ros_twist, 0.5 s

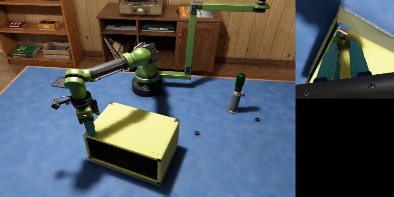R 507 -138 165, -4 7 -100, -92 -40 1, 20. Camera 1140 166 814, -78 -11 -61, -13 99 -1

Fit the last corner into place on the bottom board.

twist: {linear: {x: 0.000, y: -0.002, z: 0.009}, angular: {x: 0.00, y: 0.00, z: 0.00}}
gripper: {position: 0.012}
